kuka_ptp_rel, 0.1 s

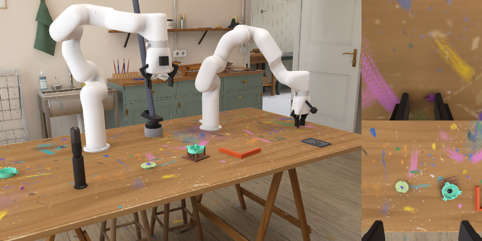R joints 56 -22 -18 122 -7 79 -140, 371 -125 325, 0 0 -100, 0 100 0, 89. L joints -32 25 -25 122 18 36 -71, 331 747 34, 0 0 -100, -3 -100 0, 33. Camera 1656 -730 516, -85 46 -24, 48 88 -3

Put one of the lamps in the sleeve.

L: PTP_REL {A1 0.23, A2 0.05, A3 0.03, A4 -0.28, A5 -0.08, A6 0.21, A7 0.39}
L: GRIP(32.5)
